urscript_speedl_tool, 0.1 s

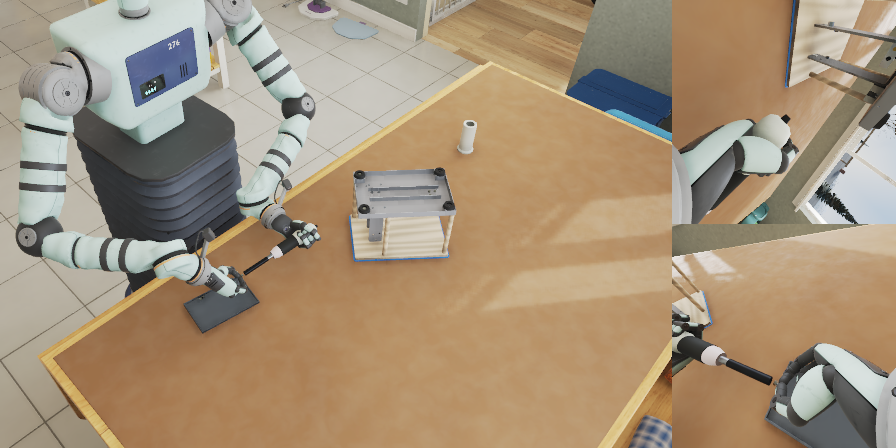R -212 1080 868, 29 61 74, 60 48 -64, 0, tips 15 34 90, 16 45 91, 6 38 53. L -44 1023 939, 57 -48 -66, -42 -87 26, 0, tips 31 -55 86, 17 -29 60, 5 -28 59. Base. Camera 1892, 1 72 69, 100 -1 0

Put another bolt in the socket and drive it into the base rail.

speedl(in_tool([0.014, 0.002, 0.007, 0.00, 0.00, 0.00]), a=5) # right
rq_move(255) # right
set_thumb([0.000, 0.000, 0.000]) # right
set_index([0.000, 0.000, 0.000]) # right
set_middle([0.000, 0.000, 0.000]) # right
speedl(in_tool([0.000, 0.000, 0.000, 0.00, 0.00, 0.00]), a=5) # left
rq_move(255) # left
set_thumb([0.000, 0.000, 0.000]) # left
set_index([0.000, 0.000, 0.000]) # left
set_middle([0.000, 0.000, 0.000]) # left
set_base([0.000, 0.000, 0.00])
